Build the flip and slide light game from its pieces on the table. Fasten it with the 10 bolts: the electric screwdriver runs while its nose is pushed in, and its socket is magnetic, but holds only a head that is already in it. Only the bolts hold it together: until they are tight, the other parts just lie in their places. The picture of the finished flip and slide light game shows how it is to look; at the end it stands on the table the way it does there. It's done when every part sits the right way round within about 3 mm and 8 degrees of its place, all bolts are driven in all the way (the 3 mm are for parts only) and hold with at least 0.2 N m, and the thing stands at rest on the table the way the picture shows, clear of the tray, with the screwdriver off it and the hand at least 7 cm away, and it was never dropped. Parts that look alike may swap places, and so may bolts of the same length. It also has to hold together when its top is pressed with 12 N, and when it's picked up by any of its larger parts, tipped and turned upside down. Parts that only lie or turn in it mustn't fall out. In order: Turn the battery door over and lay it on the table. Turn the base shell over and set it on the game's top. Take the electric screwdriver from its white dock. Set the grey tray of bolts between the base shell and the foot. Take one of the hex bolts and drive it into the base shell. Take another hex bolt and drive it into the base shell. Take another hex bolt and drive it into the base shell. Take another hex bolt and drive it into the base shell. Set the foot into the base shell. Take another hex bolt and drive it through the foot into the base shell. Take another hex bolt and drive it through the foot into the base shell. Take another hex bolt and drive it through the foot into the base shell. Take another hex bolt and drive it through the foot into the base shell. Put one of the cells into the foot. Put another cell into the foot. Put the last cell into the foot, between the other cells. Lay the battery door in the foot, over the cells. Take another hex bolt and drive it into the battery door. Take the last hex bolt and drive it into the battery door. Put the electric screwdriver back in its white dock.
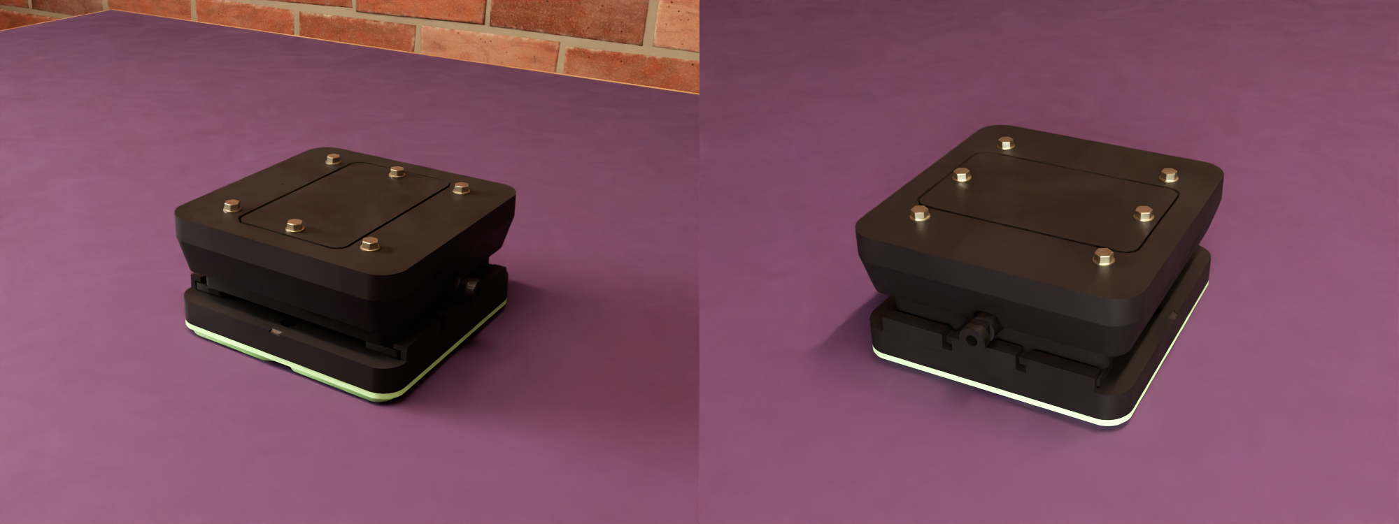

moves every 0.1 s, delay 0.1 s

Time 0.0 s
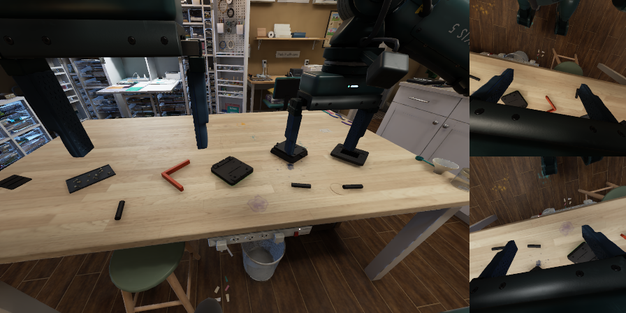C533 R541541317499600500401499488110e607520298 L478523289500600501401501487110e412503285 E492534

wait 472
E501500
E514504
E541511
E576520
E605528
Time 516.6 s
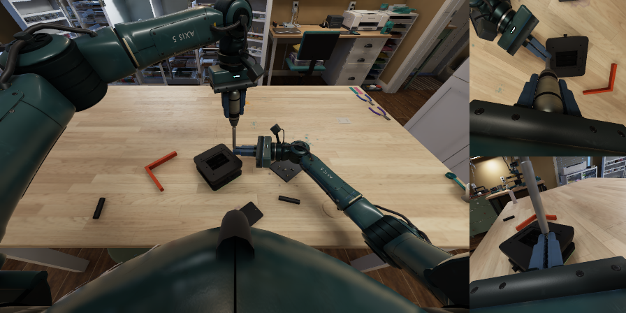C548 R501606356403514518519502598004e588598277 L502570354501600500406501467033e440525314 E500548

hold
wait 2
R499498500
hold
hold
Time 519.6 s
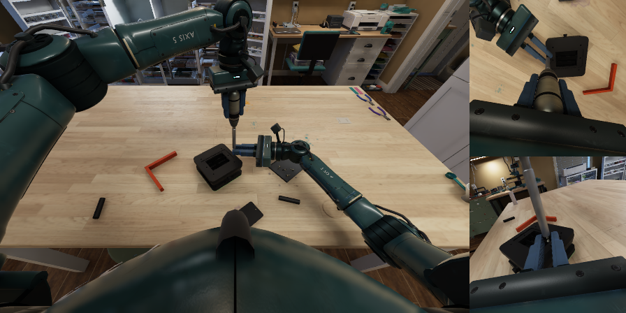C548 R501605356403513519519501598014e588598277 L502570354501600500406501467033e440526314 E500548

R501501499 L498489500
R506498499 L494485500
R512493498 L488485499
R519490496502500498500 L478488498
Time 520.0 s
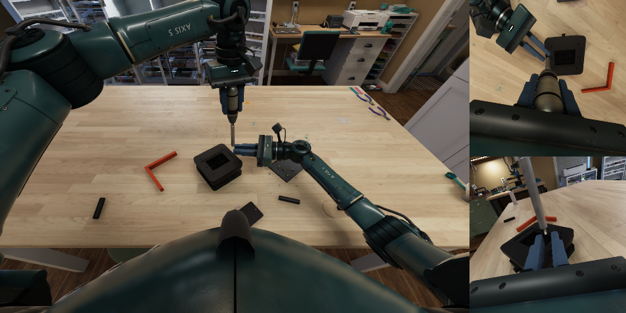C548 R503604356403512519519501598014e589598277 L500566354501600500406501467033e439524313 E500548

R524489495506499495496 L470494496
R527493496512497490500 L464499494
R526497497517495485500 L461503493
R524502498522492479500 L462506493
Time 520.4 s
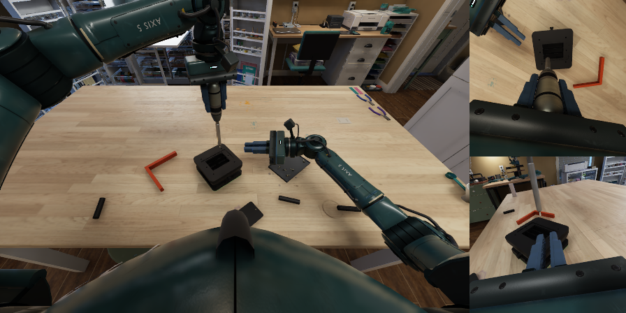C548 R513601354404520518516488598009e597594275 L487565352501600501406501467033e428523312 E500548

R523506499526490475500 L465508493
R521508499527487474500 L473510494
R521509499525485475500 L481512496
R522508500524483475500 L490515498
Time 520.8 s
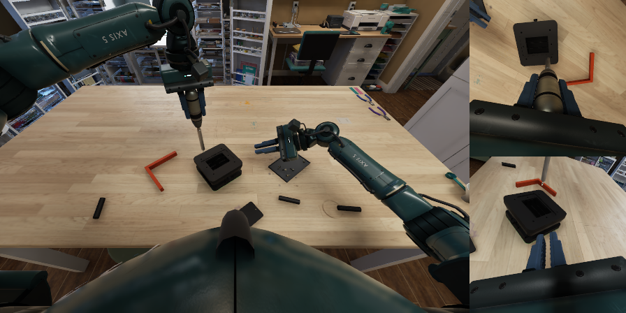C548 R521603353413546516490452587009e605587277 L474569350501600501406501467033e415526308 E500548

R523508500523481475500 L496515499
R523508501522478475500 L500510500
R523508501521475475500 L500505500
R522507500518475476500
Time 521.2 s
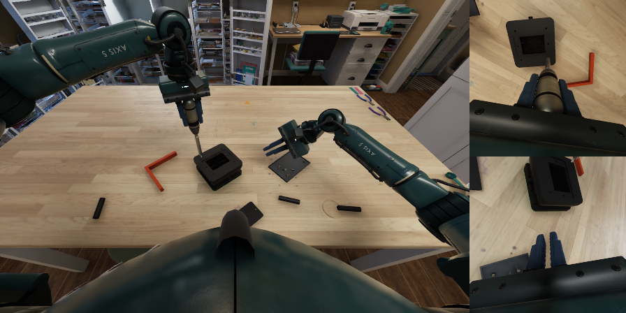C548 R530606352430571512448439560009e608579281 L473574350501600500406501467033e412529307 E500548

R522506499516475477500
R523506500514472477500
R525506500512470476500
R526506499510469476500
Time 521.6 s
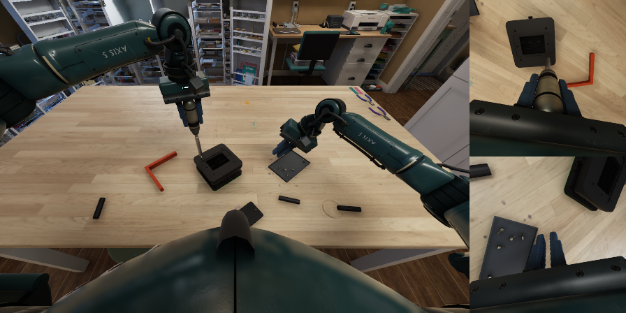C548 R539610352453588507414453520009e609572286 L472574349501600500406501467033e412529307 E500548

R526505498508467477500
R525505499505467478500
R524506500503468479500
R520510499501474482500
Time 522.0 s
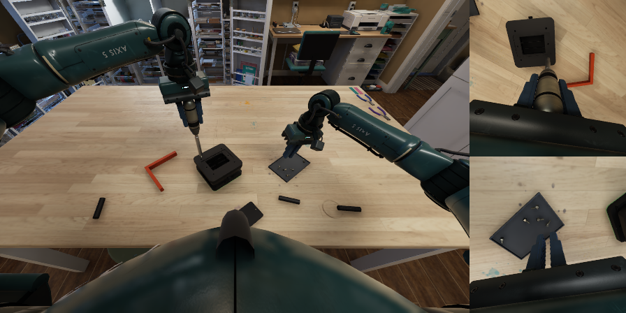C548 R551613351482598502405483472009e607566291 L472574349501600500406501467033e412529307 E500548

R516513499500480487500
R510517500500487492500
R505518501500494496500
R501516501
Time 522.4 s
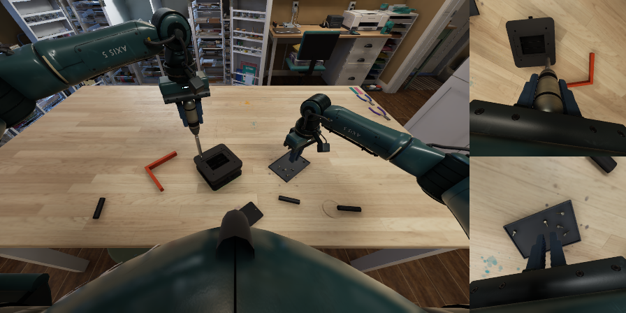C548 R557619350499600500414499449009e606564294 L472574349501600500406501467033e412529307 E500548

R500511500
R500506500
hold
hold
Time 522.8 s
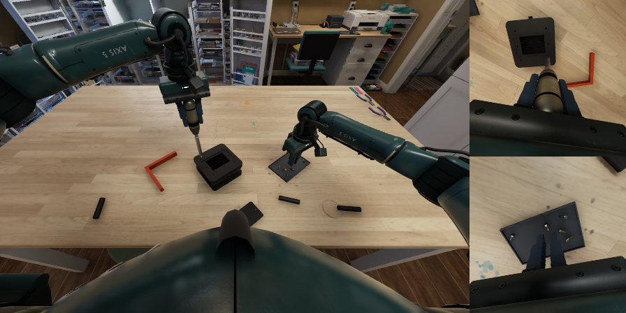C548 R557623350499600499414499448009e605566293 L472574349501600500406501467033e412529307 E500548

hold
hold
hold
hold
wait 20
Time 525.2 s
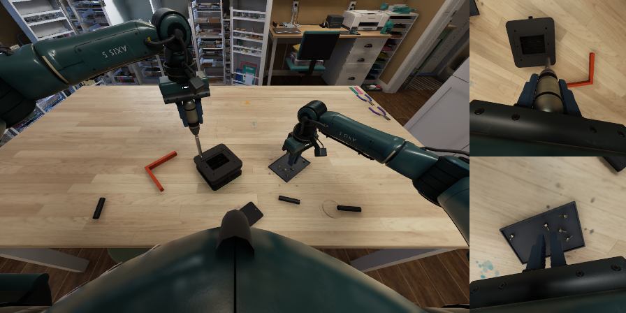C548 R557623350499600499414499449009e605566293 L472574349501600500406501467033e412529307 E500548

hold
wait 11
R500501500 L500500500
R499503499500499500500 L500501500
R499507499500498500500 L499503499
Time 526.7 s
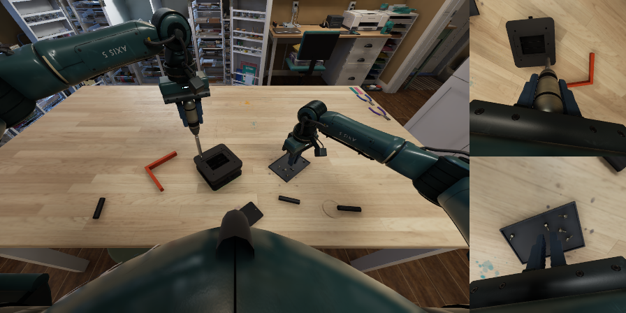C548 R557623350499600500414499449009e605566293 L472574349501600500406501467033e412529307 E500548

R499511499500498500500 L499504500
R500514499500498500500 L499505500e499499499
R500514498 L499505501
R499512499 L499504501
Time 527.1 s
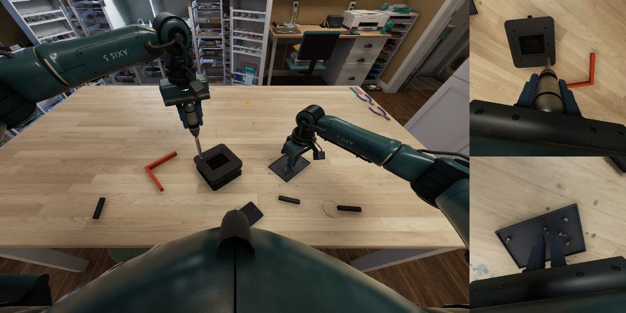C548 R557626350499600499416499446009e604567293 L472576349501600500406501467033e412529307 E500548

R499509500 L500503500
R499506500 L500503499
R500503500
R499503500
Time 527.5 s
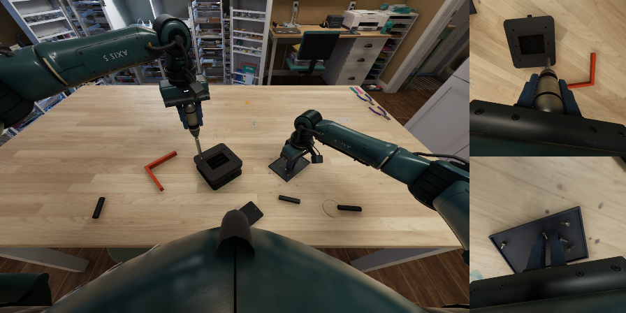C548 R556630350499600500416499446009e604569293 L472577350501600501406501467033e412529307 E500548

R499503500500500500491
hold
hold
hold
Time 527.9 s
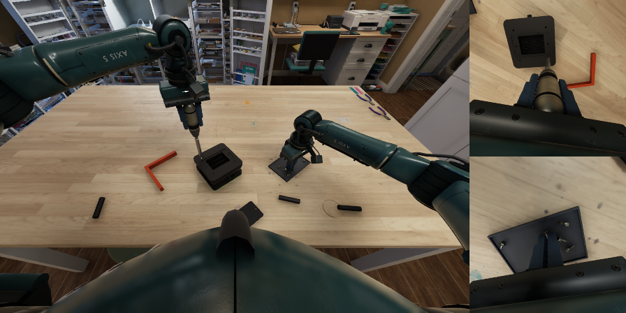C548 R556630350499600500416499446003e604569293 L472577350501600501406501467033e412529307 E500548

hold
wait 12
R500502500500500500509
R500498500
R499491500
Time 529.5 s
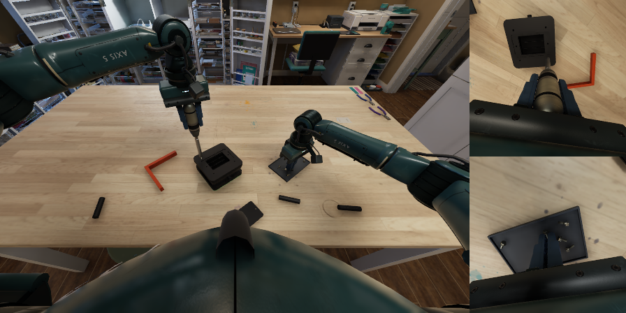C548 R556630350499600500416499446003e604569293 L472577350501600501406501467033e411529307 E500548

R497480500500502502509
R494472499501506504500
R488470498502513507500
R481471496503521511500
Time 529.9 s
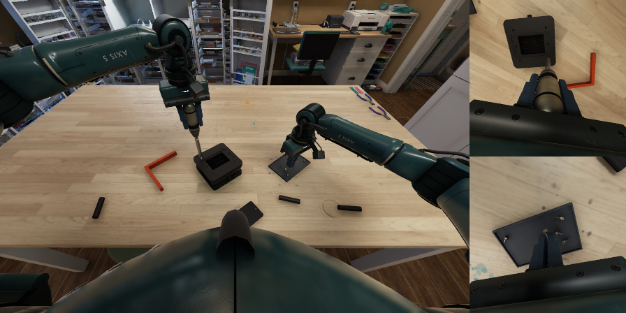C548 R555623350497600500414497449004e605566293 L472577350501600501406501467033e411529307 E500548

R473474493502528516500e507506490
R469480490501532519500
R467484489500534521500
R467486489498534522500
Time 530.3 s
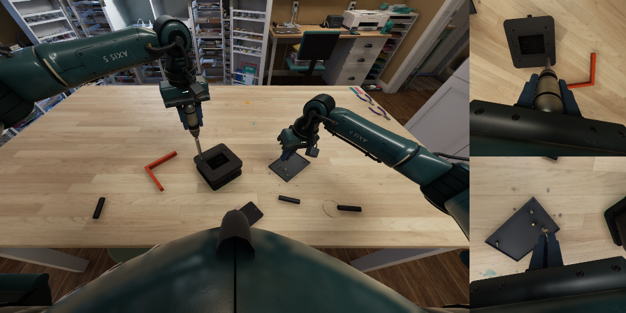C548 R544612347478597509404480483004e608568290 L472577350501600501406501467033e411529307 E500548

R467489490496533524500
R466491490494532525500
R466491490492531525500
R467490489490529526500
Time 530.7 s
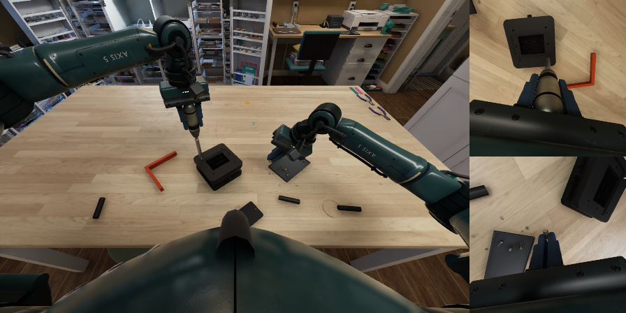C548 R530607344454586521418450529004e610574283 L472577350501600501406501467033e411529307 E500548

R466491489488527527500
R466491489486526528500
R467491489485524528500e489528481
R468491489484522528500
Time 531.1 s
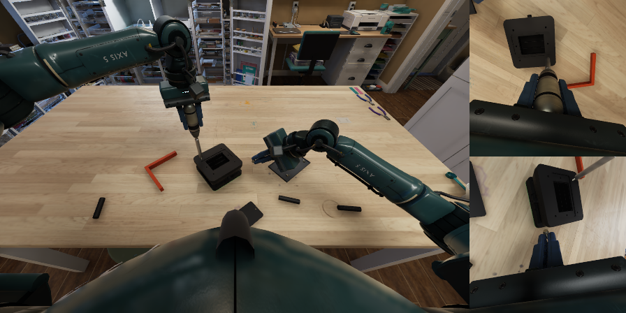C548 R516602340435569530460434564004e609583277 L472577350501600501406501467033e411529307 E500548

R468492490483520529500
R467492490481518530500
R468493490480516530500
R469496490479514531500
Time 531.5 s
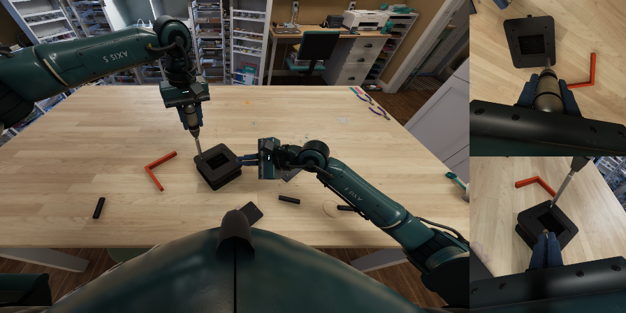C548 R503598336420547537508447584004e602595268 L472577350501600501406501467033e411529307 E500548

R468501489479512531500
R469505492480510529500
R472509496484506523500
R476513501489504516500
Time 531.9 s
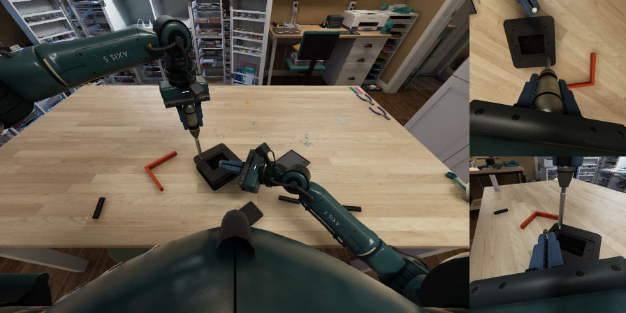C548 R491598333412521542539484591004e590607256 L472577350501600501406501467033e411529307 E500548

R478517504493502509500
R482519505
R488517505
R493516503
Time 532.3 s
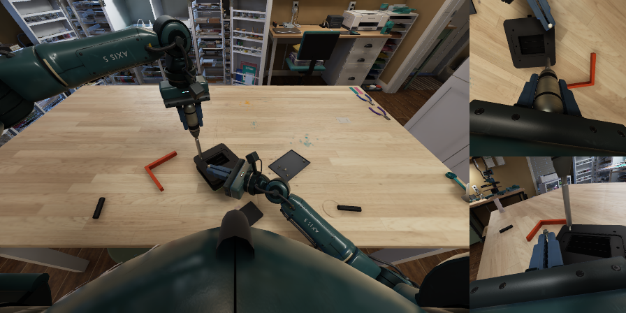C548 R482604334411512543544501590004e581610255 L472577350501600501406501467033e411529307 E500548

R496513501500500500500
R498510500
R500506500
R501504501
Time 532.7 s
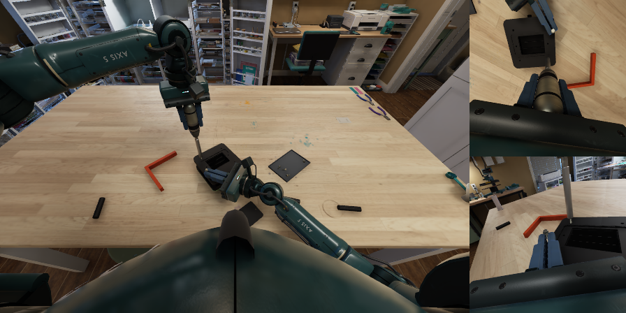C548 R479610335411512543544501590004e580611255 L472577350501600501406501467033e411529307 E500548

hold
hold
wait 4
R501505500
R501506500
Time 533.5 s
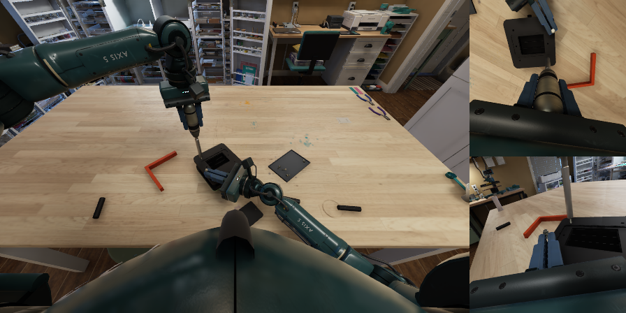C548 R479610335411511543544501590004e580611255 L472577350501600501406501467033e411529307 E500548

hold
R500507500
hold
hold
hold
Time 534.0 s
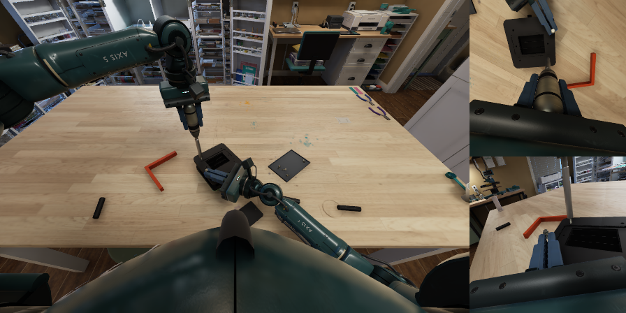C548 R479610335411511544544501590004e580611255 L472577350501600501406501467033e411529307 E500548

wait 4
L500504500
L500506500
L500506500
L500506500
L500507500
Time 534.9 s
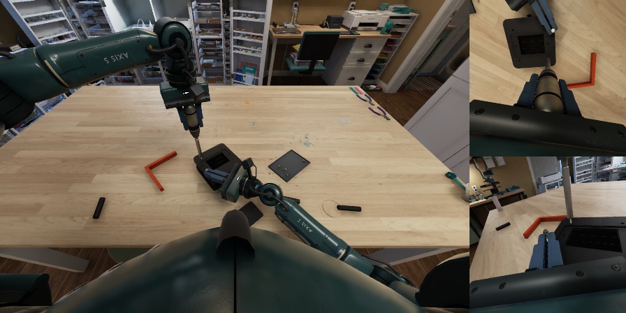C548 R479610335411511544544501590004e580611255 L472577350500600501406501467033e411530307 E500548

hold
L500503500
L500505500
L500506500
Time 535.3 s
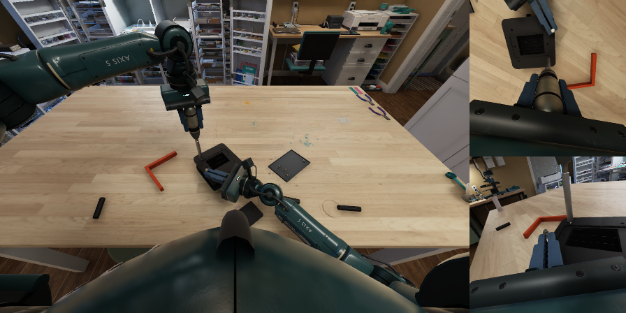C548 R479610335411511544544501590004e580611255 L472579350500600501406501467033e411530307 E500548

L500506500
L500506500
hold
hold
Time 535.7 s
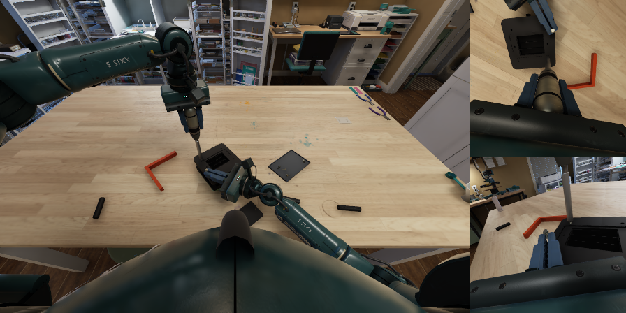C548 R479610335411511544544501590004e580611255 L472580350500600501406501467033e411531307 E500548

hold
hold
L500505500e500513501
L500506500
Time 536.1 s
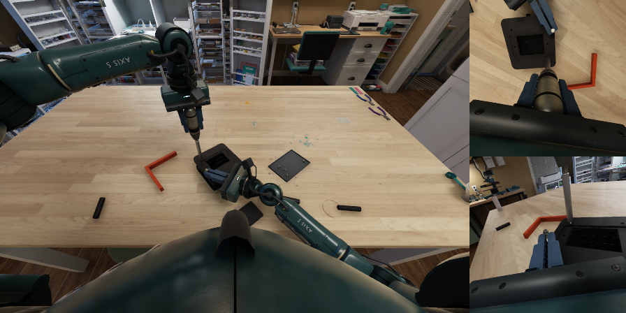C548 R479610335411511544544501590004e580611255 L472580350500600501406501467033e411531307 E500548

L500507500
L500506500
L500507500
hold
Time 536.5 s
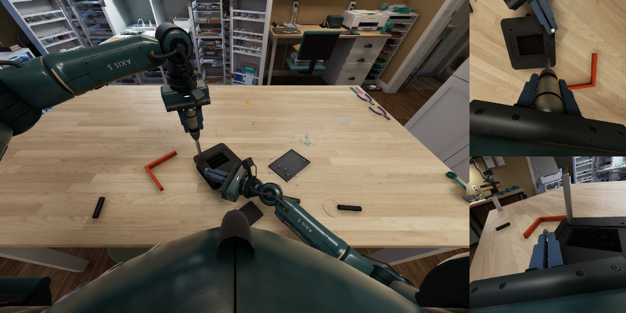C548 R479609335411511544544501590004e580611255 L472580350500600501406501467033e411533307 E500548

hold
L500507500
hold
L500507500
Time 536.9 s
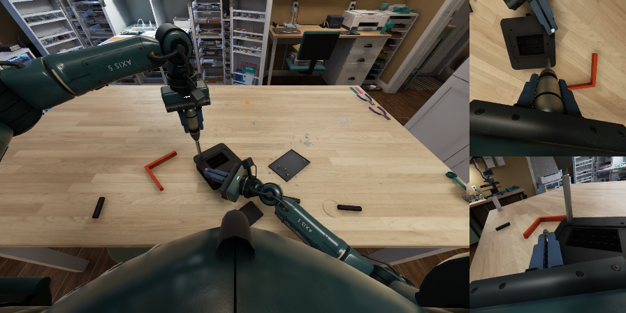C548 R479609335411511544544501590004e580611256 L472580350500600501406501467033e411533307 E500548

L500508500
hold
hold
hold
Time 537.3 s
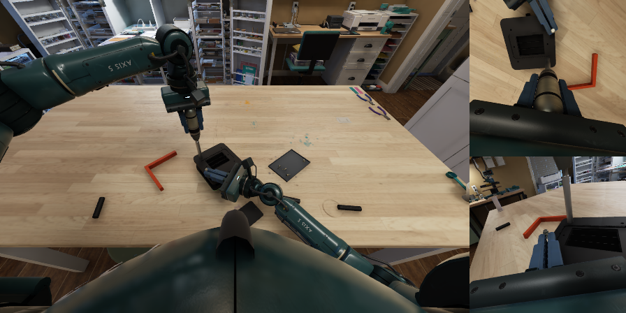C548 R479609335411511544544501590004e580611256 L472580350500600501406501467033e411533307 E500548

hold
hold
L500507500
hold
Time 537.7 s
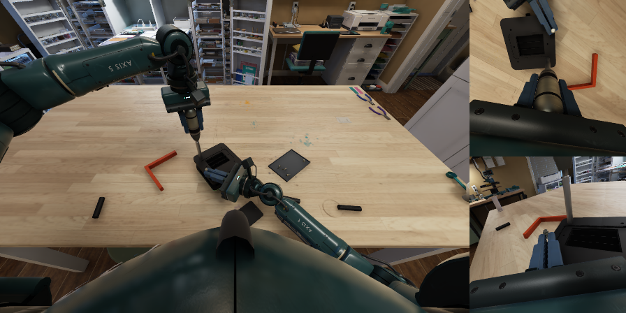C548 R479609335411511544544501590004e580611256 L472580350500600501406501466033e411533307 E500548

L499508500
R502507501
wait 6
L499506500
L499503501
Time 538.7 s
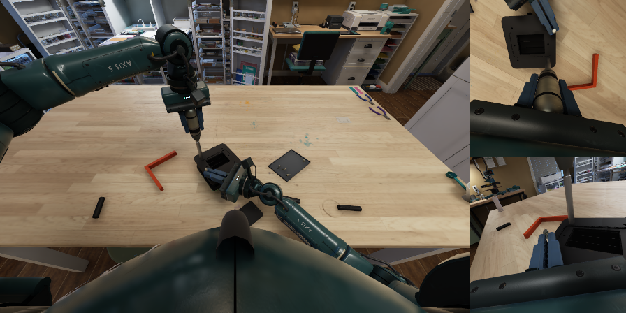C548 R479609335411511543544501590004e580611256 L472580350501600501406501467033e411534307 E500548

L499497500
L500490500
L500482499
L502472496
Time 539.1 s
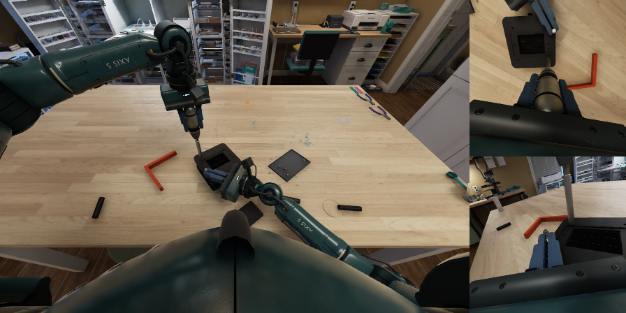C548 R479609334410511543544501590004e580611255 L472578350501600501406501467033e411533307 E500548

L506472489
L509476481
L512485472
L512494468
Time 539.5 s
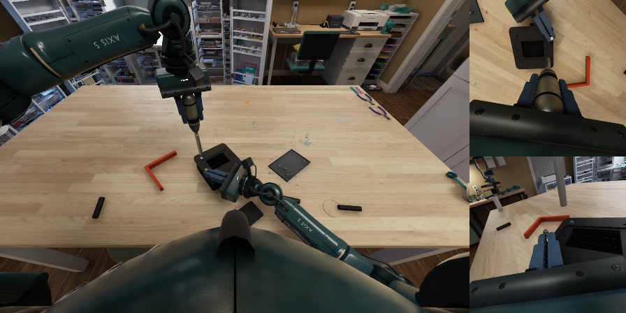C548 R479609335410511543544501590004e580611255 L475567344501600501406501467033e412528307 E500548

L510501472
L508503480
L505505489
L503505496
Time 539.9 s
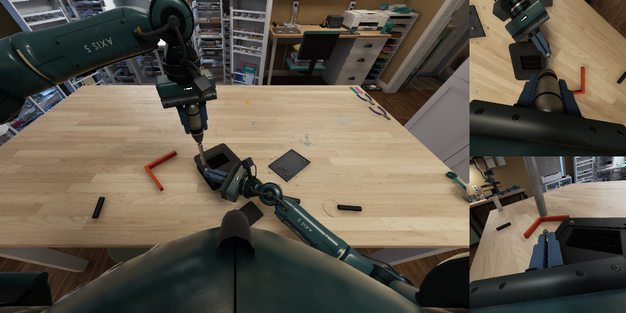C548 R479609335410511543544501590004e580611255 L479568333501600501406501467033e411527306 E500548

L500504500
hold
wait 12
L500500500
L501502500
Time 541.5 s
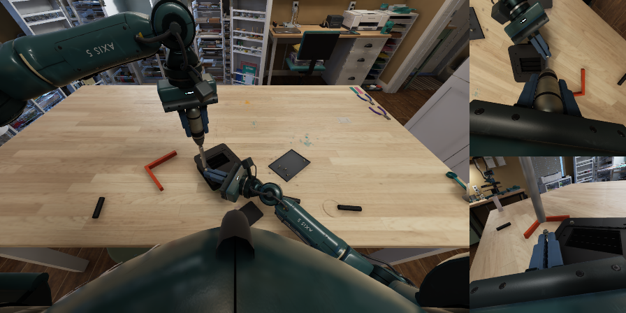C548 R479609335410511543544501590004e580611255 L479569333501600500406501467033e410528306 E500548

L501505500
L500508501
L500508501
L500507501
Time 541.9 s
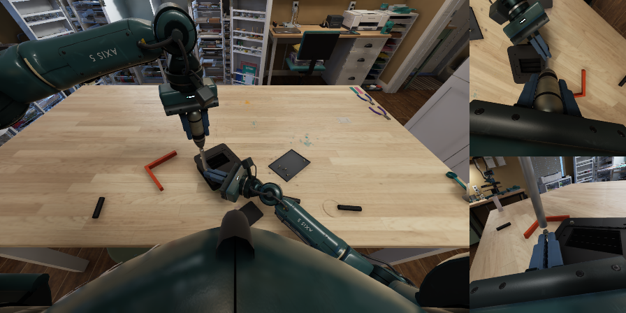C548 R479609335410511543544501590004e580611255 L479571333501600500406501467033e410529306 E500548

L500506500
L500506500
L500506500
L500507500
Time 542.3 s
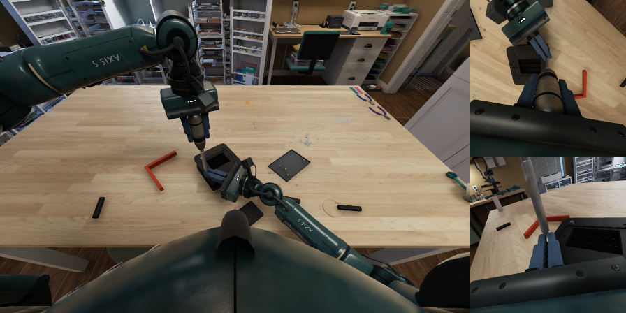C548 R479610335411511543544501590004e580611256 L479573333501600501406501467033e410530306 E500548

L500506500
R502506501499500498509 L500504500
hold
hold
hold
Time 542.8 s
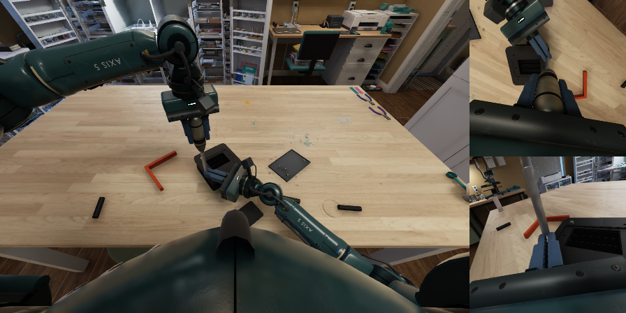C548 R479609335410511543544501590004e580611256 L479575332501600501406501467033e410531306 E500548

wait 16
R502506501499500498490
hold
R501505501 L501502500
R501504501 L501501500
R501503501499500498512 L500500500
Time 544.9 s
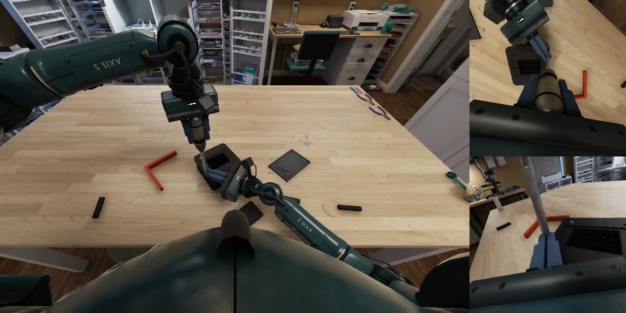C548 R479609335410511543544501590002e580611256 L479574332501600501406501467033e410531306 E500548

R501501501 L500500500
R501500502 L500500500
hold
R501499500 L500497500
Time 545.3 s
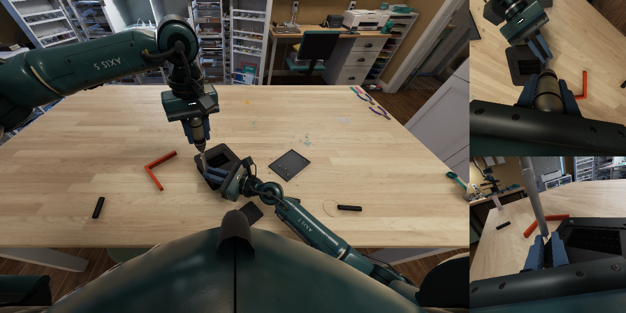C548 R479609335411512543543501590014e580611255 L479574332501600500406501467033e410531306 E500548

hold
L500497501
L500493501
R502499499 L501488501
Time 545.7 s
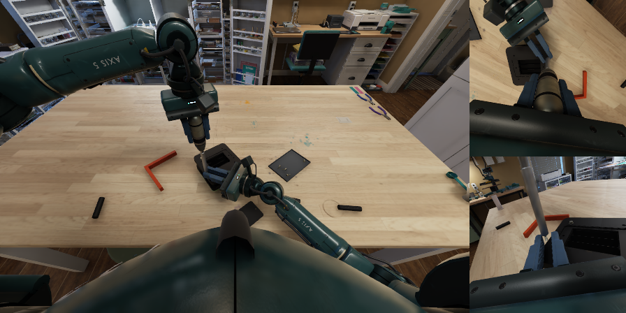C548 R480609335411513543544501590014e580611255 L479574332501600500406501467033e410531306 E500548

R508496497 L507485503
R514492495500500500503 L514485507
R520488494496501500500 L523490513
R524486494491502500500 L529497518
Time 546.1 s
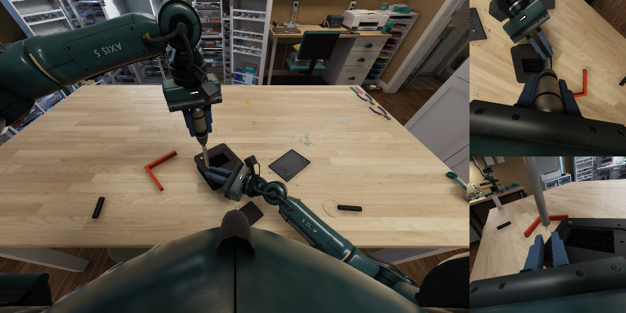C548 R483607334411513543544501590015e583610254 L482569334501600500406501467033e414528307 E500548

R527486499482503500496 L533501521
R529487503474505499500 L534502522
R528490507467508498500 L530505519501500500500
R528493509463511498500 L525509515
